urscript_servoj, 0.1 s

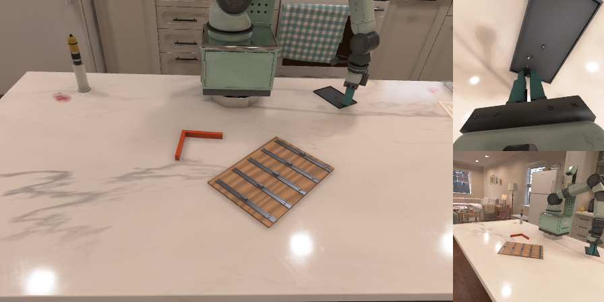R joints -99 60 -22 106 51 24 -20, 61 424 25, 0 1 -100, -86 50 0, 13. Camera 1155 -93 649, -78 5 -62, 3 100 4
servoj([-1.7325, 1.0454, -0.3791, 1.8490, 0.8898, 0.4237, -0.3527])
rq_move(221)

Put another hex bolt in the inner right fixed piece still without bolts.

rq_move(255)
